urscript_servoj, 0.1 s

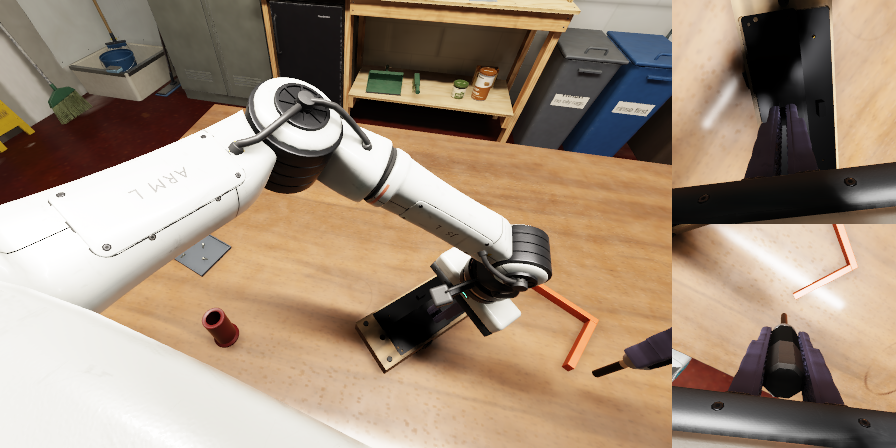R joints 95 66 -97 114 -89 87 18, 409 -305 195, 0 0 -100, 51 -86 0, 30. L joints 87 -11 -118 71 -91 70 -132, 438 -61 44, 11 14 -98, 59 79 17, 7. Torso joints 393. Base. Head 23 50. Camera 141 29 598, 59 25 -77, 39 -92 0
servoj([1.6641, 1.1474, -1.6952, 1.9947, -1.5539, 1.5181, 0.3129]) # right
rq_move(195) # right
servoj([1.5180, -0.1876, -2.0596, 1.2426, -1.5933, 1.2299, -2.3091]) # left
rq_move(241) # left
set_torso([0.393])
set_base([0.000, 0.000, 0.0000])
set_head([0.3966, 0.8739])

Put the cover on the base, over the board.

servoj([1.6654, 1.1477, -1.6941, 1.9945, -1.5529, 1.5195, 0.3123]) # right
rq_move(215) # right
servoj([1.5094, -0.1954, -2.0581, 1.2231, -1.5841, 1.2355, -2.3313]) # left
rq_move(255) # left
set_head([0.3956, 0.8739])
